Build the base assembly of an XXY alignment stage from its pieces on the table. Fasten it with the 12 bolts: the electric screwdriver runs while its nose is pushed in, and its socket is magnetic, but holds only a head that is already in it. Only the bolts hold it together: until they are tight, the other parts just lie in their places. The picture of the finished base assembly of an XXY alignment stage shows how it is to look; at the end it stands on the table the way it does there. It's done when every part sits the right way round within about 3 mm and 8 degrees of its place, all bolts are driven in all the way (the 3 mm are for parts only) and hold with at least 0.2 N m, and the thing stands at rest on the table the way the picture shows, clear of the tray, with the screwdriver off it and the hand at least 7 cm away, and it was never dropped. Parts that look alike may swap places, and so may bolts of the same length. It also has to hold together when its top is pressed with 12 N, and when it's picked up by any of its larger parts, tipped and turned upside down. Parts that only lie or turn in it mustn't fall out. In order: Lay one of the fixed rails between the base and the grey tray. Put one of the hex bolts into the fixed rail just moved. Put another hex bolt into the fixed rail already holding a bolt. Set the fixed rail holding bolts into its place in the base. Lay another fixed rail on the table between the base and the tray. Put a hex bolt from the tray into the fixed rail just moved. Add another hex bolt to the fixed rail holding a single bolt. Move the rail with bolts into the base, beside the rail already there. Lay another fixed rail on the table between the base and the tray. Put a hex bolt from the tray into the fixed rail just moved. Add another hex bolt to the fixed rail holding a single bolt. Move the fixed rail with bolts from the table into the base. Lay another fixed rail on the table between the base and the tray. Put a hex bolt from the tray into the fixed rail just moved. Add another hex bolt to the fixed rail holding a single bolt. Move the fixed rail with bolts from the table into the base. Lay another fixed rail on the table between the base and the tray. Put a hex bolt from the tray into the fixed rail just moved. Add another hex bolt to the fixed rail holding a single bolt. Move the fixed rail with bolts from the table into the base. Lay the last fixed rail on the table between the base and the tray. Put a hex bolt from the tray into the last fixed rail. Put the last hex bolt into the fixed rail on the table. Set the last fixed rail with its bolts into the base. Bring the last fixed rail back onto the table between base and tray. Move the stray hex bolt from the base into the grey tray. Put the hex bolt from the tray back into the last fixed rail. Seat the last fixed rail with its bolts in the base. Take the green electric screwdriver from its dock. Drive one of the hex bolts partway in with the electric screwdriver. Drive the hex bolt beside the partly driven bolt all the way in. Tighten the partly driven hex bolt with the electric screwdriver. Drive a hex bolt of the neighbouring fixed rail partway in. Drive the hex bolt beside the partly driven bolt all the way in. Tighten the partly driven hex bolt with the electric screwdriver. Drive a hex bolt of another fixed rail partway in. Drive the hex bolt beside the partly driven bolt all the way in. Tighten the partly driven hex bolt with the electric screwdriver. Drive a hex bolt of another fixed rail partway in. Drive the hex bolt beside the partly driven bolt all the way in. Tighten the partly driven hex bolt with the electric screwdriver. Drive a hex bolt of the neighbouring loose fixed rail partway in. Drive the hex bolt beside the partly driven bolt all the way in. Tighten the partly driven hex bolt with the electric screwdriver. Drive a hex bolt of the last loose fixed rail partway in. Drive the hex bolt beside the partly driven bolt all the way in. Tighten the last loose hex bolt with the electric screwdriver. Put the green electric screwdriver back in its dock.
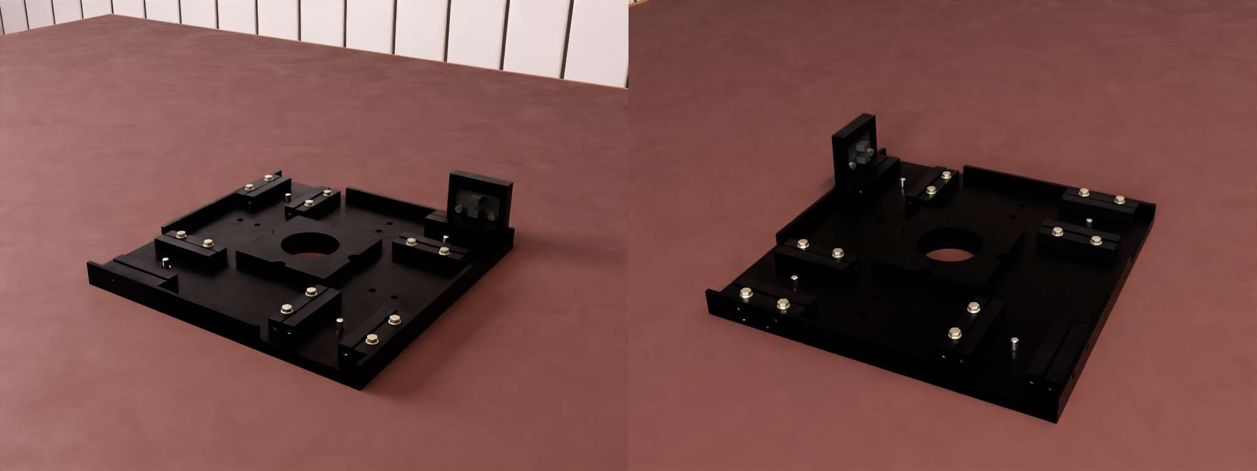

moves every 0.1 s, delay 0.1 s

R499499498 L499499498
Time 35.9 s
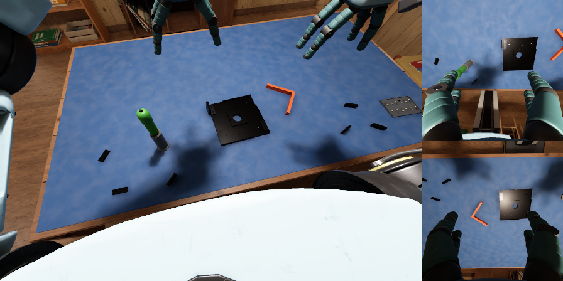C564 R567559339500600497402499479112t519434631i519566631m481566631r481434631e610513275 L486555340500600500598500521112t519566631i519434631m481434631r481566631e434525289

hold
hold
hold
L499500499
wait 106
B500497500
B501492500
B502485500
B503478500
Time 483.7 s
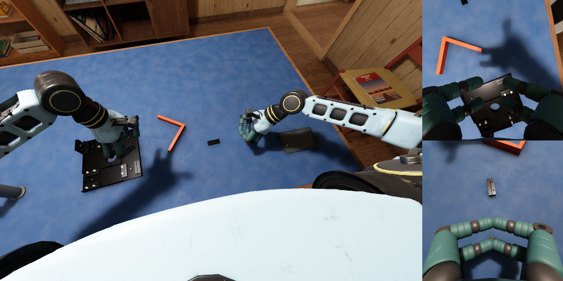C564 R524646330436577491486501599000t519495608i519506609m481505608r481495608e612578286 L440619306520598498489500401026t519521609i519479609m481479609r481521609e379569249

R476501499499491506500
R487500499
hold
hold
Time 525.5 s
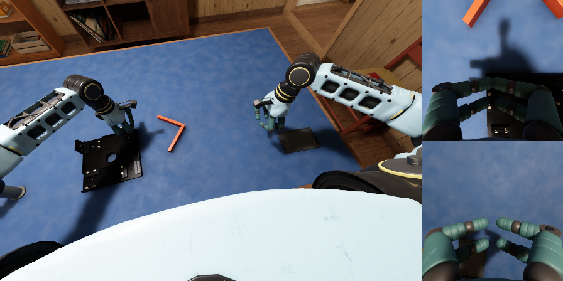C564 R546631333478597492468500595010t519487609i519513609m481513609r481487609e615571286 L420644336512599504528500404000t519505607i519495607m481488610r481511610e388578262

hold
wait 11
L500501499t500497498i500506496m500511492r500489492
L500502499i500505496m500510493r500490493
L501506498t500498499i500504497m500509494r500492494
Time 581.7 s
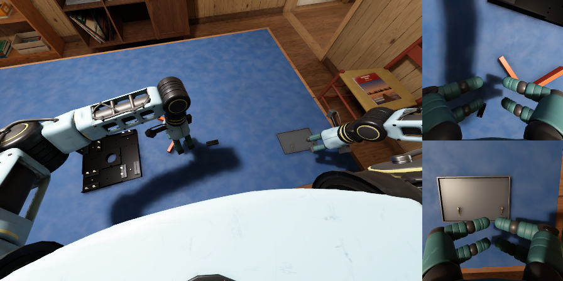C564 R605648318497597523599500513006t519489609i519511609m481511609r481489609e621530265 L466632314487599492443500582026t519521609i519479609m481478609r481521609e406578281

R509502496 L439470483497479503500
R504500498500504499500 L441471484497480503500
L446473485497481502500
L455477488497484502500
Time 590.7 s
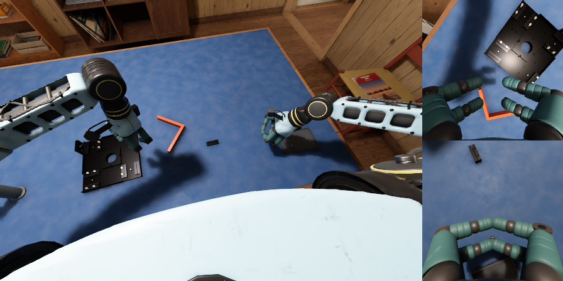C564 R547645329449586506512500599000t519495608i519506608m481505608r481495608e621561277 L439619307488598484420500560026t519521609i519479609m481478609r481521609e388569267

R446503500500482511500
R445503500500481511500e478543523
R448504500500482511500 Le499496500
R454503499499484510500
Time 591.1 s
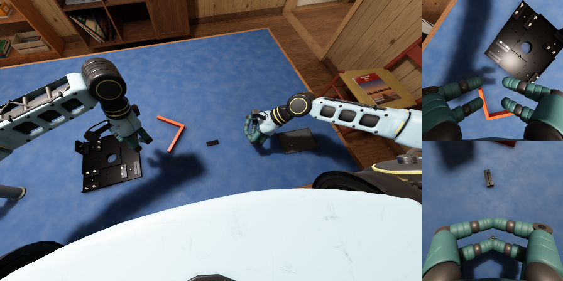C564 R530646329439579495493501600000t519495608i519506608m481505608r481495608e615574284 L439619307488598484420500560026t519521609i519479609m481478609r481521609e388569267

R463503499499487508500
R472502499499490506500
R482501499
R490501499500496502500
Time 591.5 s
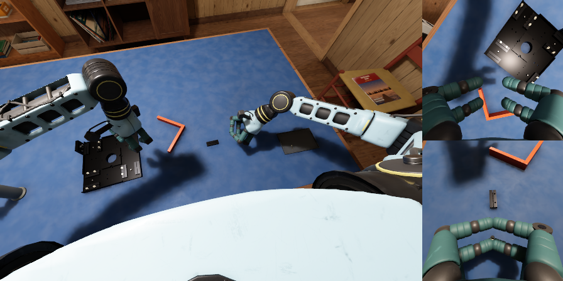C564 R518647329434573485479501598000t519495608i519506608m481505608r481495608e609582288 L439619307488598484420500560026t519521609i519479609m481478609r481521609e388568267

R495500499
hold
hold
hold
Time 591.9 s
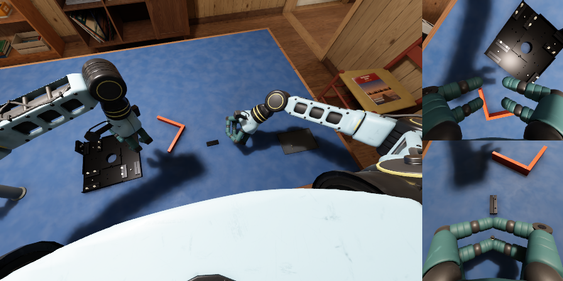C564 R516647329433573483476500597000t519495608i519506608m481505608r481495608e608583289 L439619307488598484420500560026t519521609i519479609m481478609r481521609e388568267

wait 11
R498499499
R495499499500500501500
R488498497500501504500
R478498496499501507500
R469498493498500509500
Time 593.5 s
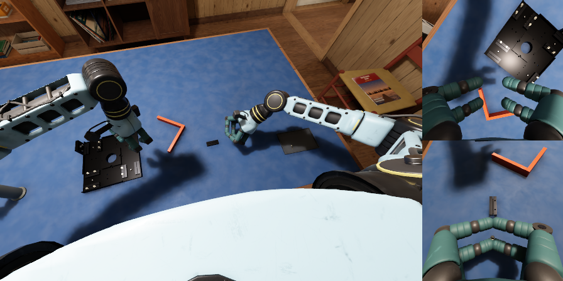C564 R514647329432571483477500597000t519495608i519506608m481505608r481495608e607584289 L439619307488598484420500560026t519521609i519479609m481478609r481521609e388568267

R463498492497500511500
R461499492497500512500
R462501493497500512500
R467503493498500511500
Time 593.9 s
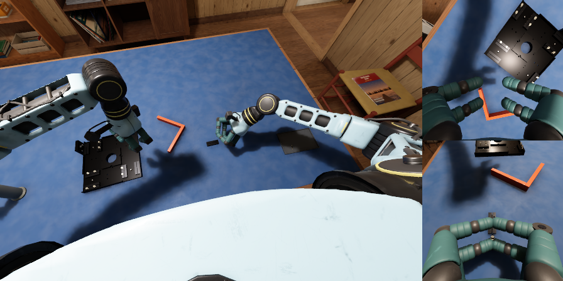C564 R503647327424562481477500597000t519495608i519506608m481505608r481495608e602590290 L439619307488598484420500560026t519521609i519479609m481478609r481521609e388568267

R474507494498500510500
R481509495498501509500
R488509497499501507500
R492507498
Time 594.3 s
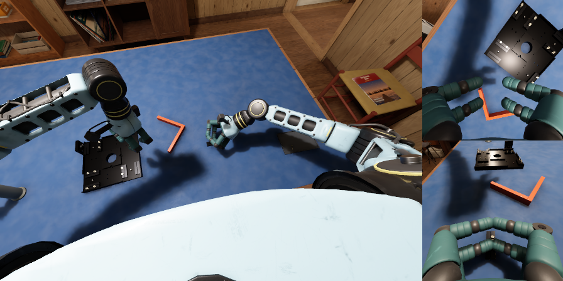C564 R495649325418553480476501597000t519495608i519506608m481505608r481495608e597596289 L439619307488598484420500560026t519521609i519479609m481478609r481521609e388568267

R495506498500500502500
R497506498
R498505499
R498504499
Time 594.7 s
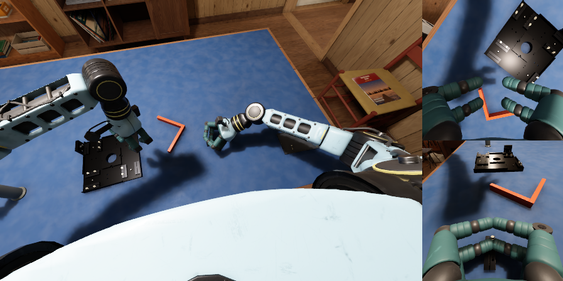C564 R493651325417551480477500597000t519495608i519506608m481505608r481495608e596597289 L439619307488598484420500560026t519521609i519479609m481478609r481521609e388568267

hold
R499502499
R499501499
R499501499
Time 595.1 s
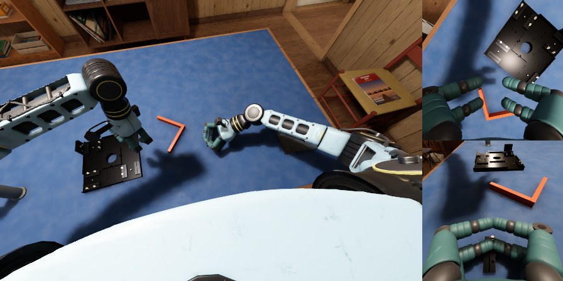C564 R492652325417551480476500597000t519495608i519506608m481505608r481495608e595598289 L439619307488598484420500560026t519521609i519479609m481478609r481521609e388568267

R499501499
R499501499
R498501499
R498500499500500501500
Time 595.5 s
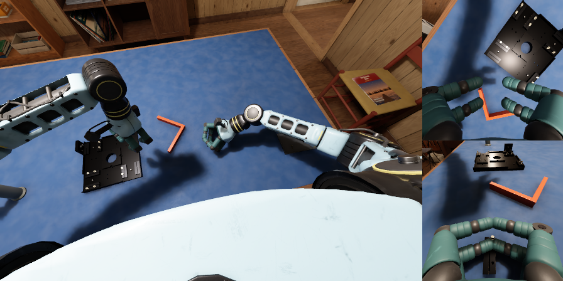C564 R492652325417551480476500597000t519495608i519506608m481505608r481495608e595598289 L439619307488598484420500560026t519521609i519479609m481478609r481521609e388568267

R499500499499500503500
R499499499499500506500
R501499499498500509500
R502499499497500513500
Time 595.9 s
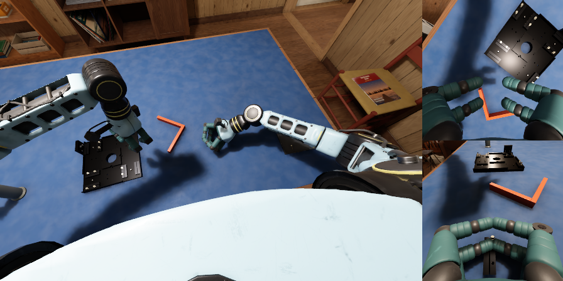C564 R492652325415549479477500597000t519495608i519506608m481505608r481495608e595599288 L439619307488598484420500560026t519521609i519479609m481478609r481521609e388568267

R503499500496500515500m500493495
R503499500496500516500
R504499500496500517500
R504499500496501517500
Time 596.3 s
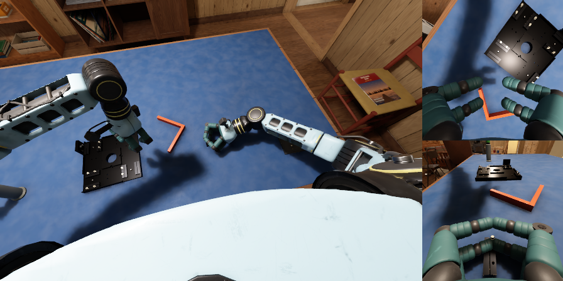C564 R492651325409534477476501597000t519495608i519506608m481504608r481495608e592603284 L439619307488598484420500560026t519521609i519479609m481478609r481521609e388568267

R504499500496501517500
R503499500497501515500
R502499500498500511500
hold
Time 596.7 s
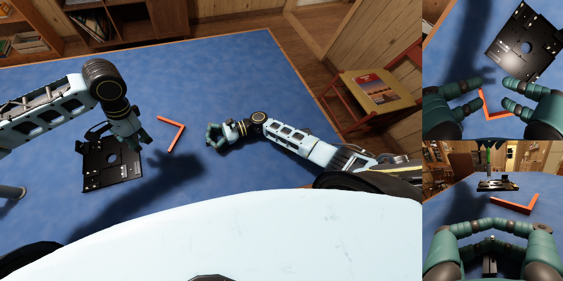C564 R493650325404517477477501597000t519495608i519506608m481504608r481495608e589607281 L439619307488598484420500560026t519521609i519479609m481478609r481521609e388568267

hold
hold
hold
hold
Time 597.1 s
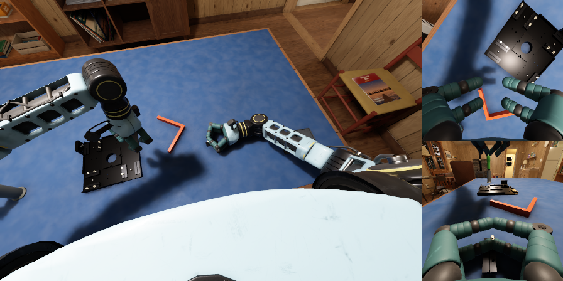C564 R493650325404513477476500597000t519495608i519506608m481504608r481495608e588608281 L439619307488598484420500560026t519521609i519479609m481478609r481521609e388568267

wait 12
Rt500504497i500493495m500495496r500505496
Rt500499499i500499498m500501499r500500499
Rt500494500i500506500m500507501r500494501
Rt500493501i500507501m500509502r500492502
Rm500508502r500492502
Rm500504501r500493502
